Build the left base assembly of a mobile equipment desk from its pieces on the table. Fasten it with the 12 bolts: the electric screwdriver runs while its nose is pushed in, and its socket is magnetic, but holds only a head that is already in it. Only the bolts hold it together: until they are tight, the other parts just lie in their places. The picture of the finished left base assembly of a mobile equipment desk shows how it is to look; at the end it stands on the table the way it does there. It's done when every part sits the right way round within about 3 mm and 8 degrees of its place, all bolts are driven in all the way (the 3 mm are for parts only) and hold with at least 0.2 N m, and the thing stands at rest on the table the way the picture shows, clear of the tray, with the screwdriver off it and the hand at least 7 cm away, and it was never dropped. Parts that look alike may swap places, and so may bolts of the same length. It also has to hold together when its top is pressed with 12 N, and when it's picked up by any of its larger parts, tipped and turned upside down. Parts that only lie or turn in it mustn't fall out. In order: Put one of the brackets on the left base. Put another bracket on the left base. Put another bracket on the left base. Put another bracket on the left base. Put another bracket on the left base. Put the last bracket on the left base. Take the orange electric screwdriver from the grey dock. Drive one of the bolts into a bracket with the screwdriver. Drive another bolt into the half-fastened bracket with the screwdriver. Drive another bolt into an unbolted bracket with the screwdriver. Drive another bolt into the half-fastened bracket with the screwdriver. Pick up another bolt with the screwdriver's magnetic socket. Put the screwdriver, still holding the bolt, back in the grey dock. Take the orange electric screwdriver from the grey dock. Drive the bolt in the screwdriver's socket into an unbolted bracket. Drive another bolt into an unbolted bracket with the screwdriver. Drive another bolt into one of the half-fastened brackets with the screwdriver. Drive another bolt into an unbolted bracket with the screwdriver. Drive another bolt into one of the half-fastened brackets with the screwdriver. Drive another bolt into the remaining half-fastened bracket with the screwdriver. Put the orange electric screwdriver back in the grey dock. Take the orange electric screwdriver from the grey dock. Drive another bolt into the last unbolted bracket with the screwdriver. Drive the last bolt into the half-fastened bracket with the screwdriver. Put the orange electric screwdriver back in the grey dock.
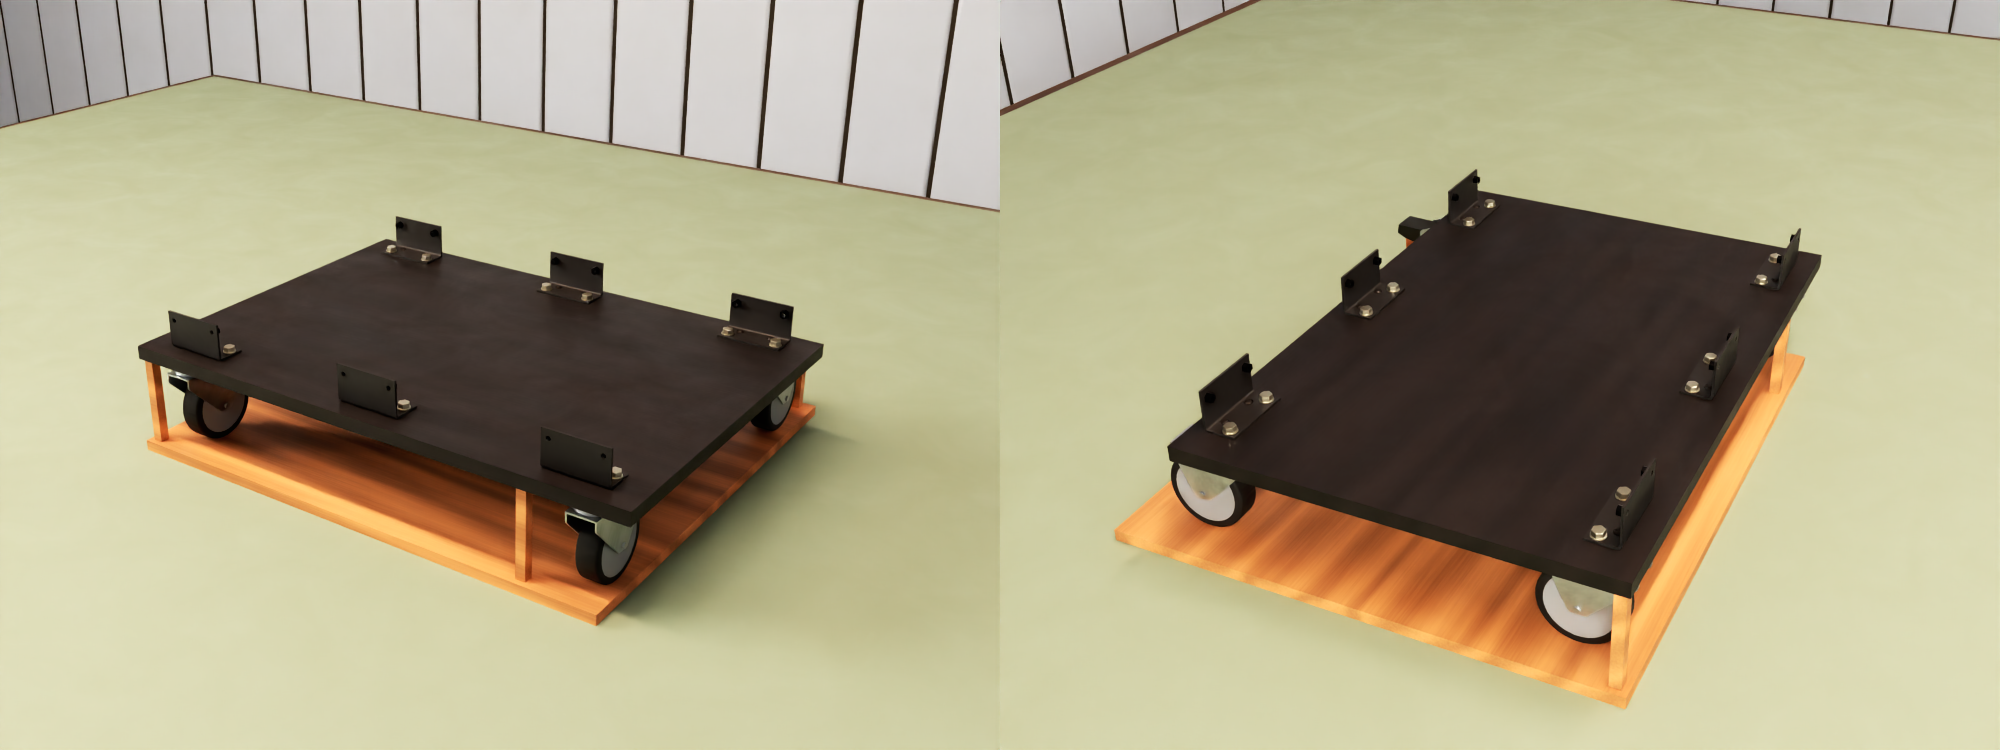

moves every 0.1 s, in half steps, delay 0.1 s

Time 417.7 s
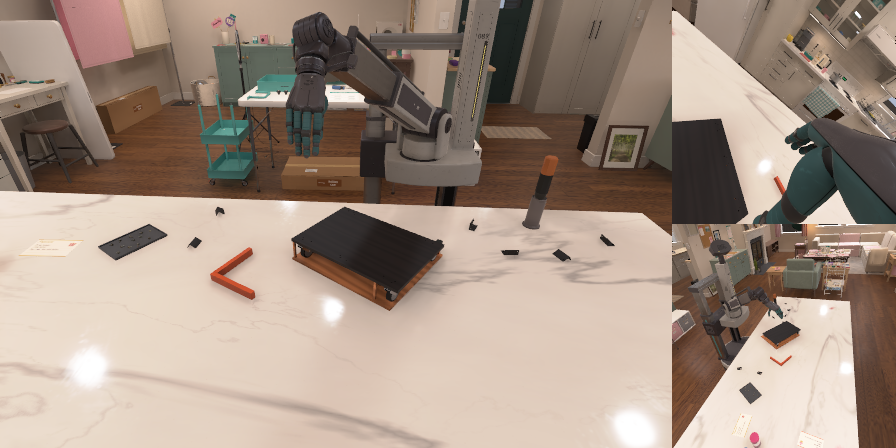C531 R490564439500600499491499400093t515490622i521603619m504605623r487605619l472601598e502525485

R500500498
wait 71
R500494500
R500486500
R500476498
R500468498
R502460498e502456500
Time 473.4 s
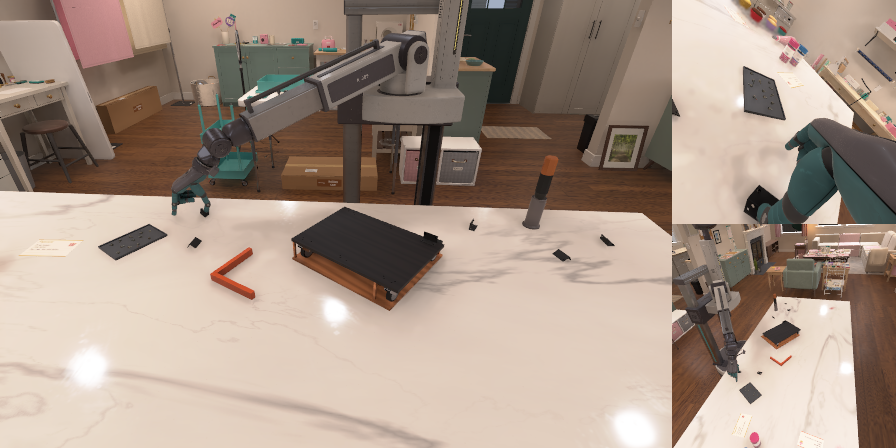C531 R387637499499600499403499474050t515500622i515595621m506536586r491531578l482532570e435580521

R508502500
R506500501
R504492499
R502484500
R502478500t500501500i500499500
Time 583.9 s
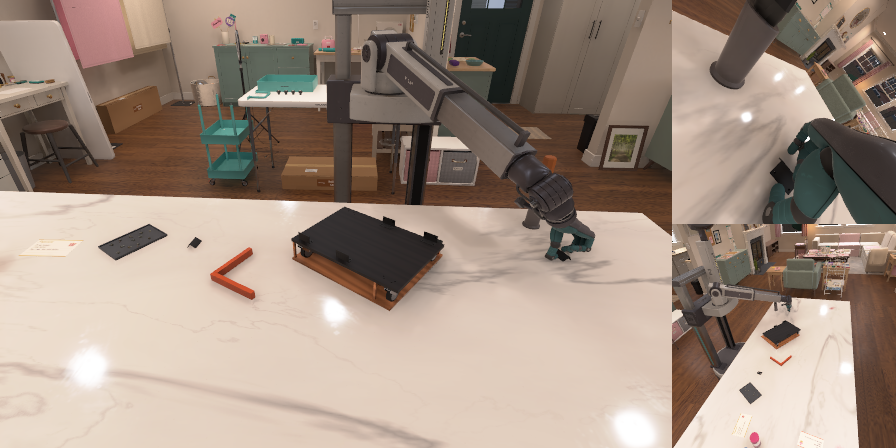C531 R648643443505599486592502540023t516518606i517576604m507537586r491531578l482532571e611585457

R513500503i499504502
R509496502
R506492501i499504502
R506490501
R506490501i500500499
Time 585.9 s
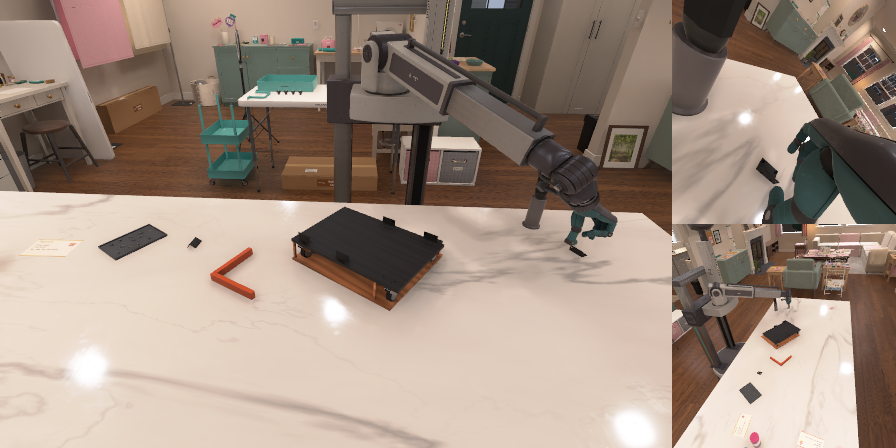C531 R660633446503599488593502538029t516515607i516581608m507537586r491531578l482532571e621576459

R538482495511510502500t499495505i499504506
R537480494511510502500t500495507i500504506
R534482494509510502500t500497504
R527486494508510500500t500496506i500505506
R516492496506506501500t500494507i500503507
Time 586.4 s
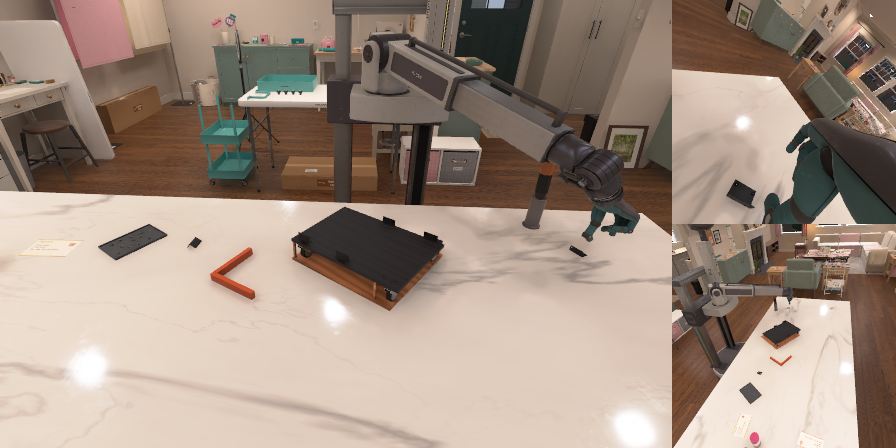C531 R670628445500600497596501529037t515509614i515586615m507537586r491531578l482532571e631572456

R505496497t499493506i500504506
Rt501494504
Rt502496502i500505500
hold
Rt500499500
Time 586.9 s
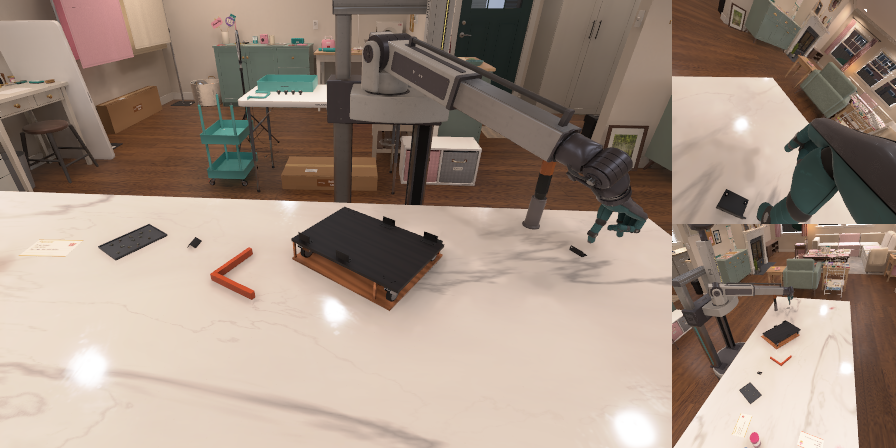C531 R672627444500600500596500527048t516501622i515592622m507537586r491531578l482532571e633572455

hold
hold
Rt499500500
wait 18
R498500500
R496510511500494498500
R493520524500488498500
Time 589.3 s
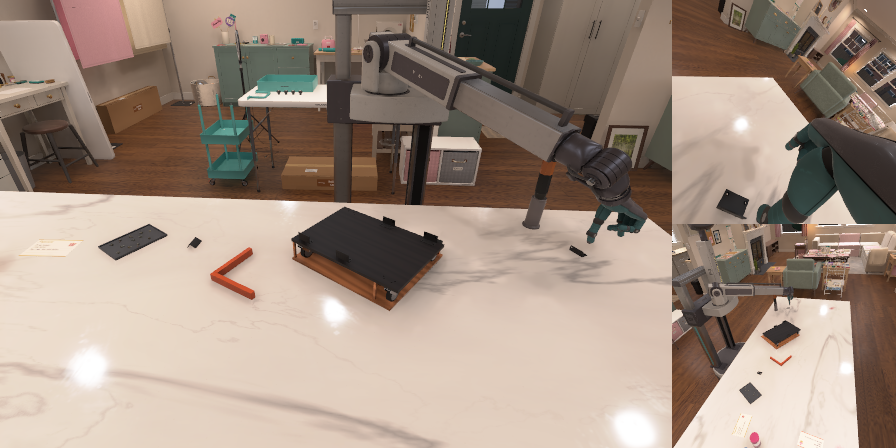C531 R672628445500600499596500527051t515500622i515595621m507537586r491531578l482532571e633572455

R493528530500484500500
R495534530502482500500
R496530517502488500500
R495524505
R493514497
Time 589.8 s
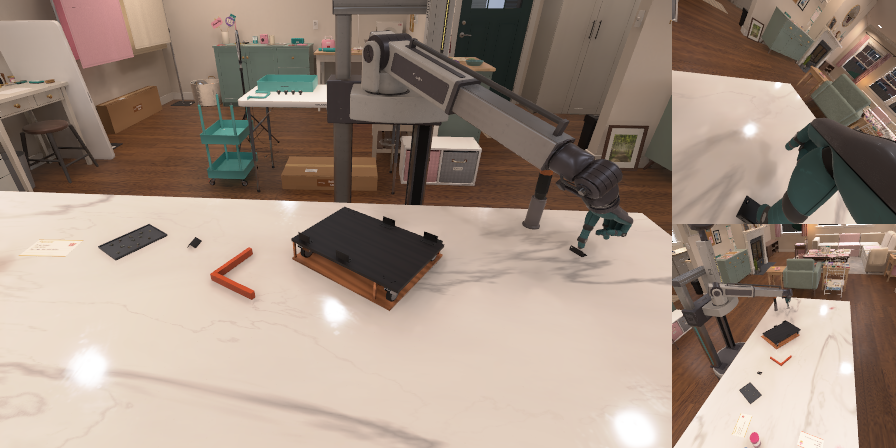C531 R671636451501600500592499539051t515500622i515595621m507537586r491531578l482532571e633578458

R490506494
R488502494
R488502494
R488502494
R488502494
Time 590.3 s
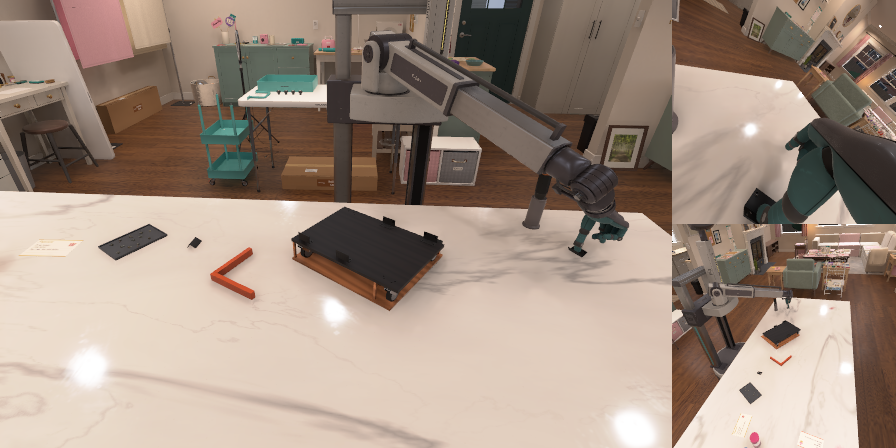C531 R669638450501600500592499539051t515500622i515595621m507537586r491531578l482532571e631581457

R489504496
R489504496
R489502496
R491500496
R495494497
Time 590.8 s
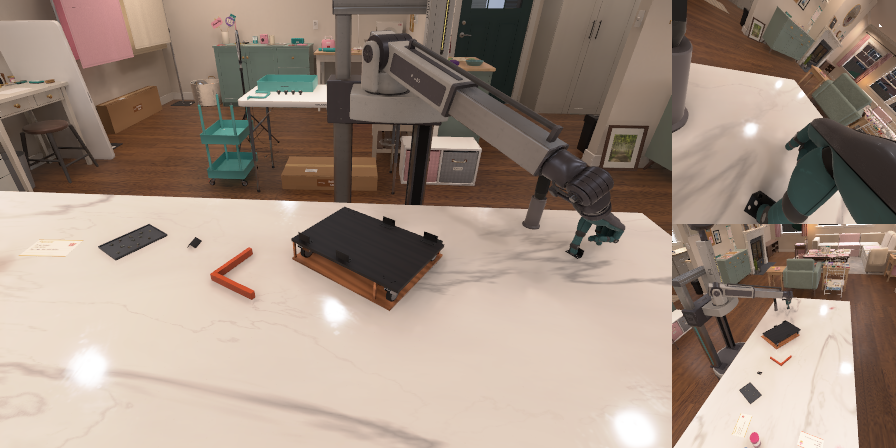C531 R666639449501600500592499539051t515500622i515595621m507537586r491531578l482532571e629581456

R500486498t500501500
R500476498
R498470498i500499501
R493478495500502500500t500504500i500496501
R490490492500506500500
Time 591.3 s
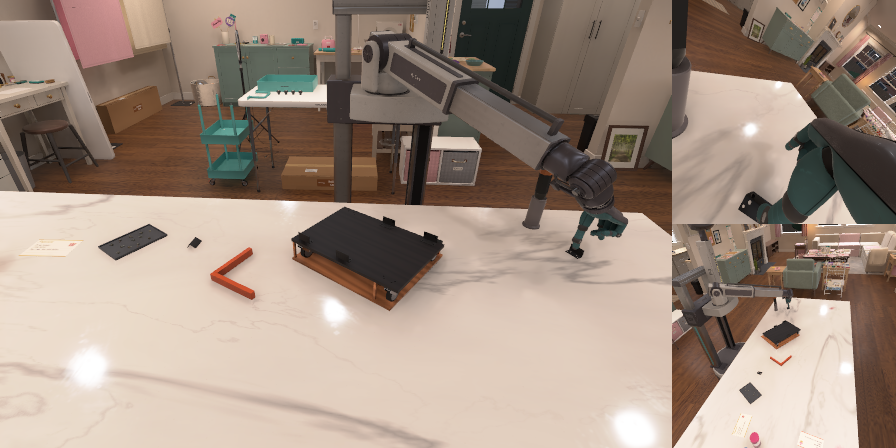C531 R666633449501600500592500539050t515501622i515594621m507537586r491531578l482532571e628577456

R490496490500508500500t501516500i501484502m500499498r500499497l501500498
R489498488500508500500t501524498i501476501m500498496r500499496l501499496
R487500489500508500500t502531495i502469498m500498496r500499496l501499496
R487502489500508500500t502526494i503473496m500498496r500499496l501499496
R487502489500508500500t501515496i502484496m500498496r500499496l501499496
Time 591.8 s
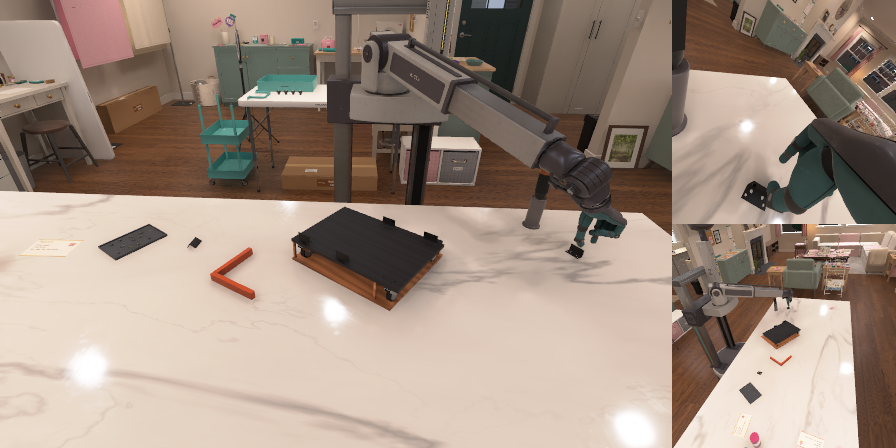C531 R664633446500600500595500532005t516530620i517564622m507535583r491530574l483531567e625576455

R487500489500508500500t501505499i501494498m500499496r500499496l501500496
R487500489500508500500i500500499m500499496r500499496l501500496
R489500488500506500500t501501497i500499498m500499496r500499496l501500496
R489500488500506500500t502505484i501497488m500499496r500499496l501500496
R489500488500508500500t501505478i503497476m500499496r500500496l500500496
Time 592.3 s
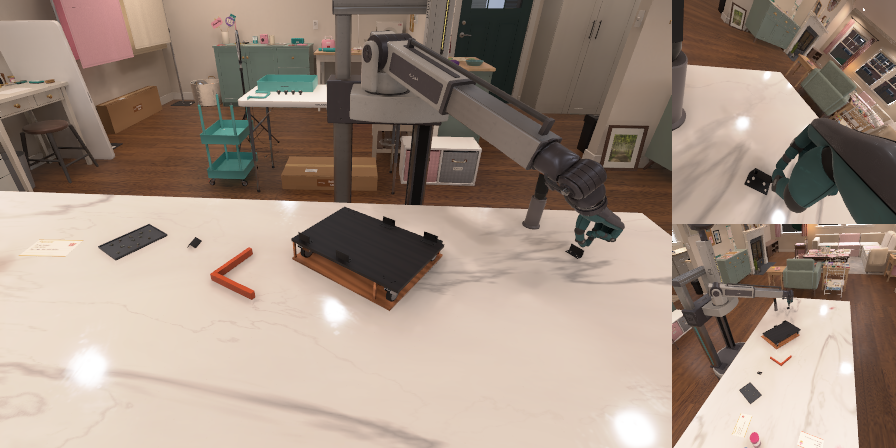C531 R661633443500600500597500525000t518540616i518553618m507533576r491529569l484531560e622577454

R491500490500508500500t501507480i504494476m500499496r500500496
R494500491t500492499i500506495m500503509r500502508l499501509
R495500495500502500500t499499505i499501502r500502508
R495500497t498498504i499504504
R498500498t499497501i499505502r500501503l499500503
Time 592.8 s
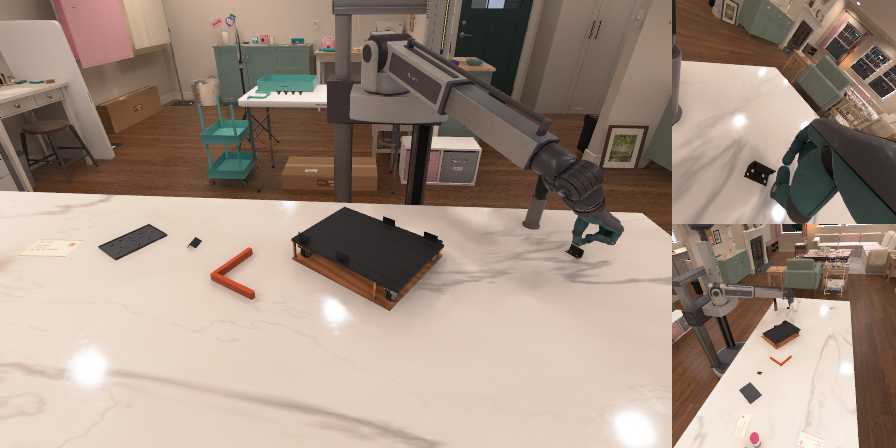C531 R659633441500600500598500521000t518540604i519555603m507535583r492530574l483532566e620577453

Rt500492502i499508502m499501503r500501503l499500502
Rt500493502m499501503l500501502
Rt500496501r500500502l500501503
Rt500499499m500501502l500501503
Rr500500501
hold
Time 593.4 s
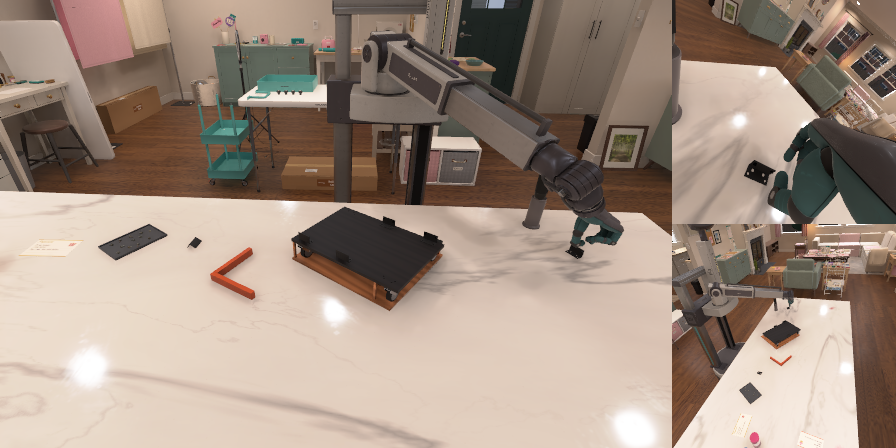C531 R659634441500600500598500521002t517532604i518563605m506537587r492531578l482532570e620577453

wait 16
R498504502
R498512509
R497522513
R495528515
R495528513
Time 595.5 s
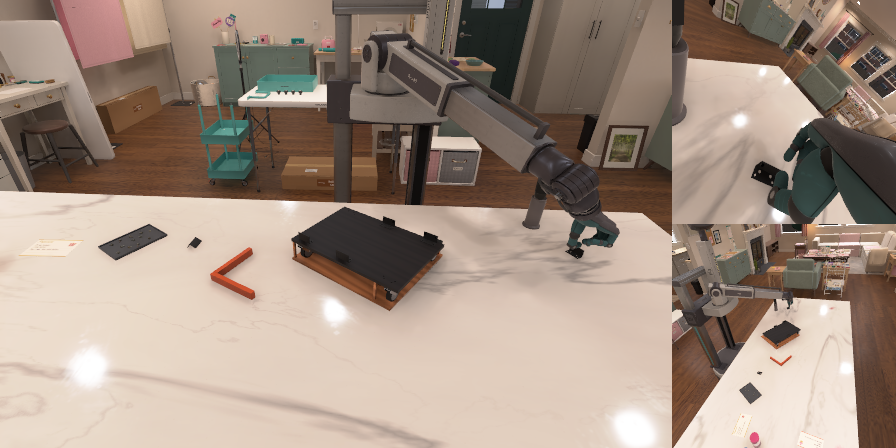C531 R659637443500600500598500521003t517532604i518563605m506537587r491531578l482532571e620579455

R496524509
R497516505
R498508500
hold
R498500498t500501500i500499499
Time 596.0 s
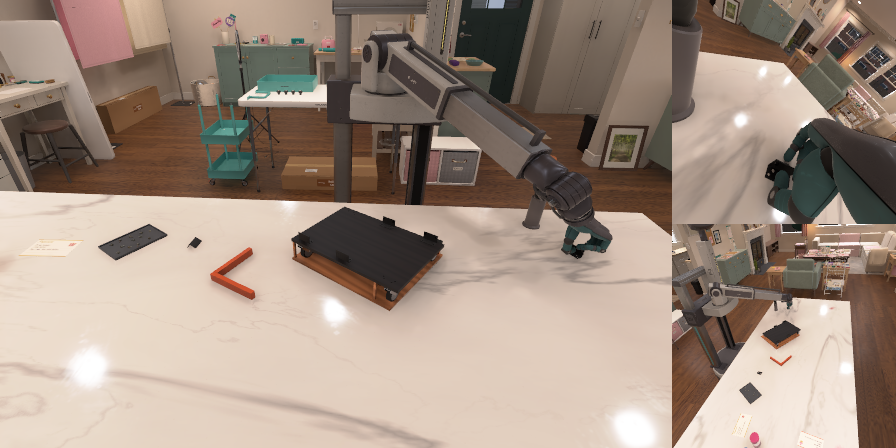C531 R658642445500600500598500521003t517532604i518563605m506537587r491531578l482533571e620584457

Rt500505500i500495499
hold
Ri501496499
Rt500502500i501496499
Ri501496499
Rt500502500i500496499
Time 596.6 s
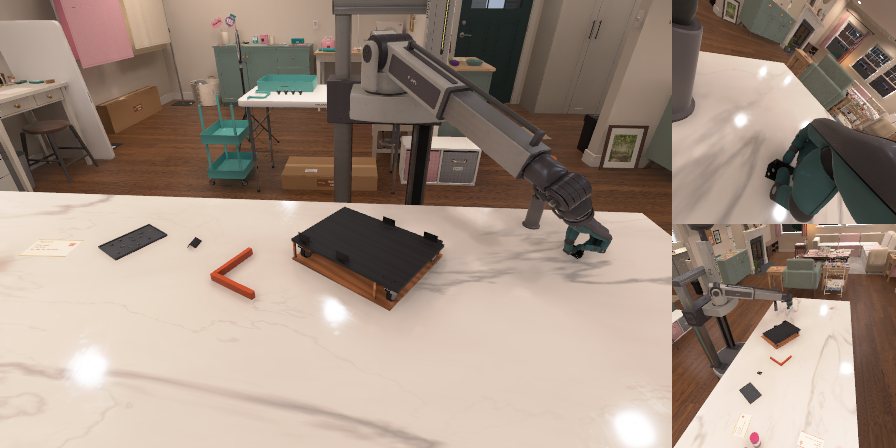C531 R658642445500600500598500521000t517537604i519558603m506537587r491531578l482533571e620584457

Rt500503500i500496499
Rt500503500
Rt500503500
Rt500500499m500499499r500500499
Rt501502497i501497498m500498496r500499496l501499496
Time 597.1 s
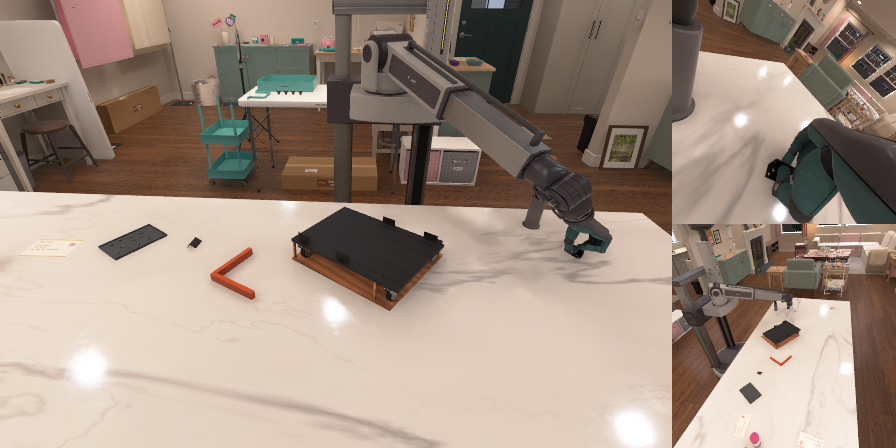C531 R658642445500600500598500521000t517540605i520553603m506537587r491531578l482533571e620584457

Rm500498496
Rt501504498i501496498m500498496r500499496
Rm500498496r500499496l501499496
Rm500498496r500499496
Rm500499496r500499496l501500496
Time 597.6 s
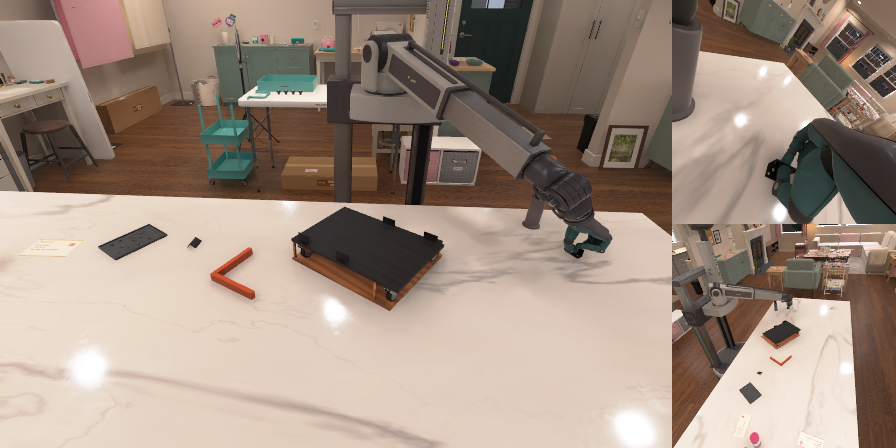C531 R658642445500600500598500521000t518540603i520552602m506534582r492530574l483531566e620584457

R500494498m500499496r500499496l501500496
R500486498m500499496r500499496
R498470500m500499496r500499496l500500497
R498456500
R498448498m500501498r500500497
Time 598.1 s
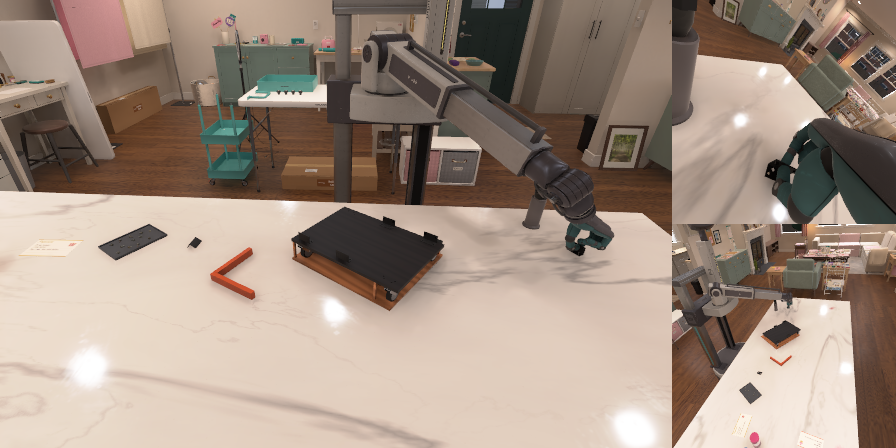C531 R658637445500600500598500521000t518540604i520552602m506532575r492528568l483531559e620579457

R498454498m500501498
R498470498r500501498
R498484498
R498492498r500501498
hold
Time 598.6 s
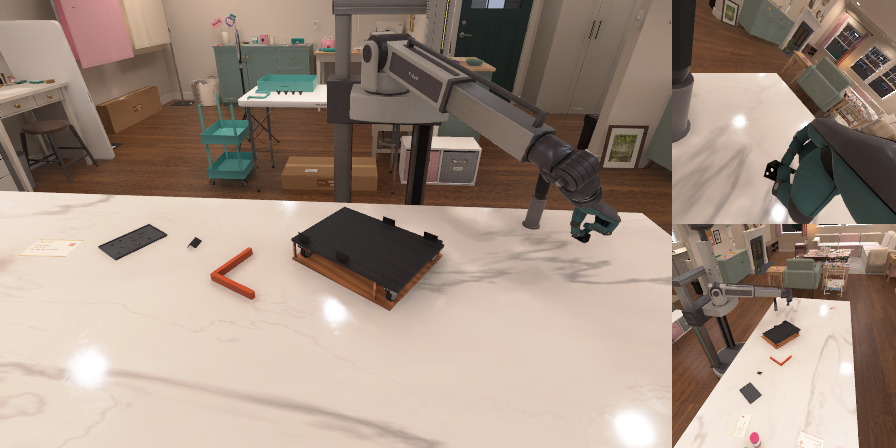C531 R658629445500600500598500521000t518540604i520552602m506533573r492529566l483531558e619573457

hold
hold
Rl501500501
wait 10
R493498497
R483494496
R472490492498512500500
